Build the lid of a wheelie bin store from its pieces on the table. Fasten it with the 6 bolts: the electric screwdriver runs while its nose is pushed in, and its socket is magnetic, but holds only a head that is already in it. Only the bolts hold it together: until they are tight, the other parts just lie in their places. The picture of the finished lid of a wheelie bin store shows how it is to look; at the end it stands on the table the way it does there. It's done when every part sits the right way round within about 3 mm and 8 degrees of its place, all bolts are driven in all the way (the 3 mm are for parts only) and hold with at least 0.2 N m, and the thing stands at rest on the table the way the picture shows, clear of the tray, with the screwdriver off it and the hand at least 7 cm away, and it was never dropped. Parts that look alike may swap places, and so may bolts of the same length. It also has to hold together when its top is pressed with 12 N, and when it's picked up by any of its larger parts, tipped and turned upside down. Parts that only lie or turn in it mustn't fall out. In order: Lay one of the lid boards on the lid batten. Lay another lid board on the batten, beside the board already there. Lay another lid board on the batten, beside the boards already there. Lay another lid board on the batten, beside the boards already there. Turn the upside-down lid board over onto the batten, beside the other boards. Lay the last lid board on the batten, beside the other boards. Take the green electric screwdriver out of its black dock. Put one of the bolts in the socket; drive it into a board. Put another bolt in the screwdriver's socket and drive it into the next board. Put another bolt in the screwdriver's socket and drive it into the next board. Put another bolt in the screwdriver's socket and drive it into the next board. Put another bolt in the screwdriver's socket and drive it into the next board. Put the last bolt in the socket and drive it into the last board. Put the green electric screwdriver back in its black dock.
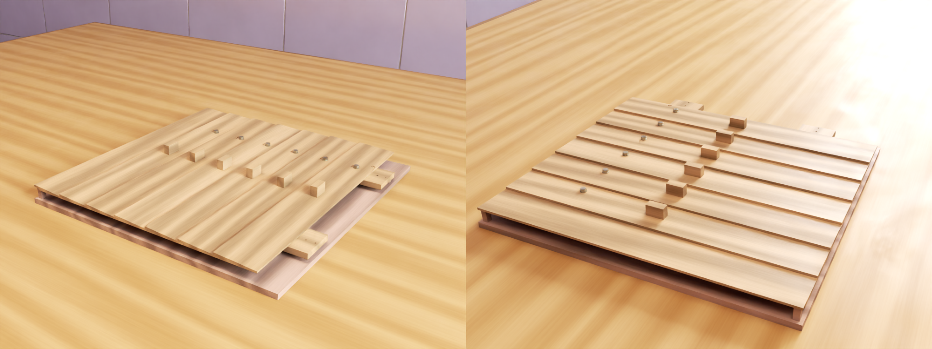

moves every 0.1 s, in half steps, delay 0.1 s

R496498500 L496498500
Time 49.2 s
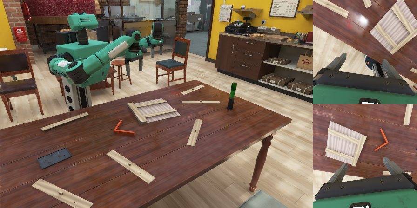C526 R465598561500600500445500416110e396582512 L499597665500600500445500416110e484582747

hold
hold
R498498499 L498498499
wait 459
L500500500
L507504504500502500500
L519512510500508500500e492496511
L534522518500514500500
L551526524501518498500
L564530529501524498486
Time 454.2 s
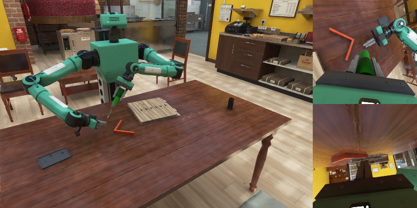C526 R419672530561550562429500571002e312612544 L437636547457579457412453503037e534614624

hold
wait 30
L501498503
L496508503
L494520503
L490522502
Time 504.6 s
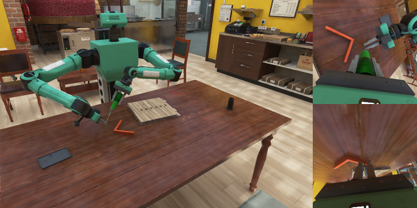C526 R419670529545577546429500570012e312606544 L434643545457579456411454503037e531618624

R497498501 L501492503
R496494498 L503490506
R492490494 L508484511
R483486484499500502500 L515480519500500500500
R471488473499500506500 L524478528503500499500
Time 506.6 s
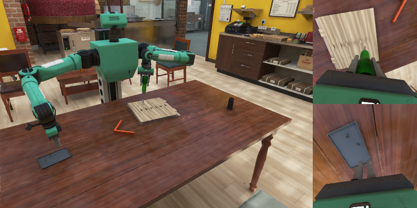C526 R367671470507599507451497587012e312600543 L480634604493599492401493492037e560596657

R449506446489506512500 L552508561512500490500
R455506452491504509500 L544508555509500491500
R462508460492504507500 L534510547505500494500
R471508469 L525512538
R480506478 L519514528501500498500
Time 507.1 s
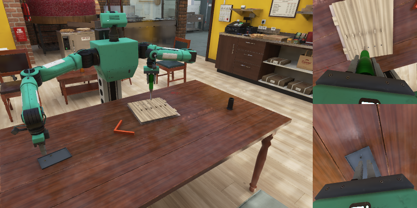C526 R356673458500600500455500589012e316601541 L490637617499600499400499492037e565597670

R489504487 L511510517501500498500
R494502495 L505506512
hold
hold
R501496503
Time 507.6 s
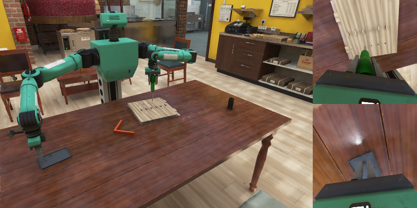C526 R354675456500600500455500589012e317602540 L491639619500600500400500492037e566598673

hold
hold
hold
hold
hold
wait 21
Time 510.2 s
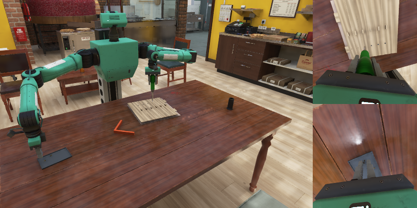C526 R354675456500600500455500589012e317602540 L491639619500600500400500492037e566598673

hold
hold
hold
hold
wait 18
L499502506
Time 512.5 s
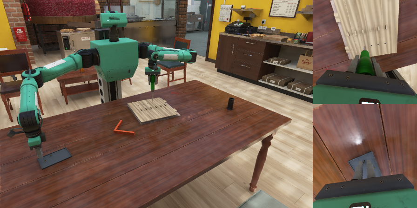C526 R354675456500600500455500589012e317602540 L491639619500600500400500492037e566598673

L499510511
L499514511
L499512506
L500508504
L498506504
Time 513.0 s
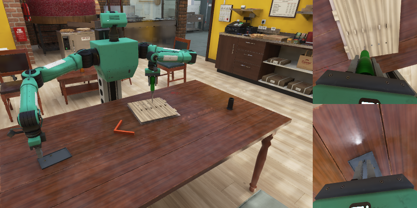C526 R354675456500600500455500589012e317602540 L491642620500600500400500492037e566600674

L501502503
L504500502
hold
L503496506
L500496509
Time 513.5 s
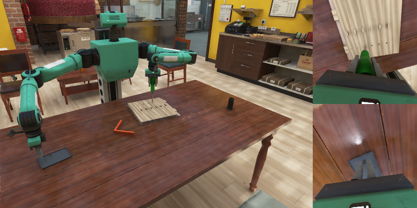C526 R354675456500600500455500589012e317602540 L492643620499600500400499492037e566600675

L496496507
L495496502501500498500
L496496495
L500498496
L508498497
